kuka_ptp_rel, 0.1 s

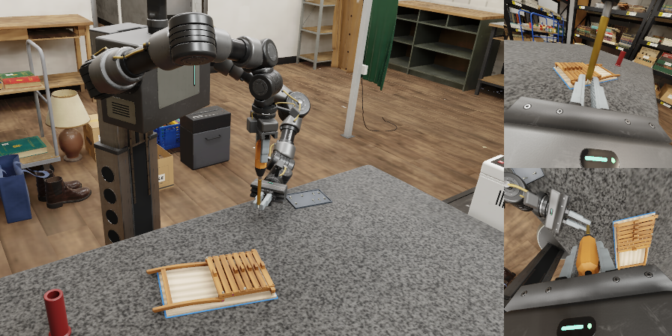R joints 117 11 -110 105 -69 21 -45, 491 -86 273, 0 0 -100, 73 -68 0, 31. L joints 60 21 -119 86 35 15 -116, 489 -79 104, 18 -98 0, -98 -18 0, 12. Torso joints 734. Base. Camera 1045 -1163 829, -43 79 -44, 87 50 5

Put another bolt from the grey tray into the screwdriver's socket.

R: PTP_REL {A1 0.28, A2 -0.04, A3 0.16, A4 -0.06, A5 -0.14, A6 0.33, A7 0.00}
R: GRIP(0.0)
L: PTP_REL {A1 -0.10, A2 0.33, A3 -0.10, A4 0.13, A5 0.12, A6 0.22, A7 -0.14}
